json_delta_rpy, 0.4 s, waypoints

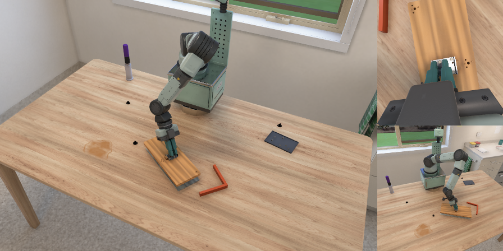R 454 93 75, 28 42 -86, 86 -51 3, 10. Camera 1369 608 1160, -68 -32 -66, -44 90 1

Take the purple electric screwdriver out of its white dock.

{"arm": {"position": {"x": -1.2, "y": -13.8, "z": 49.2}, "rotation": {"roll": -0.3, "pitch": 0.6, "yaw": -1.5}, "grip": 0.16}}
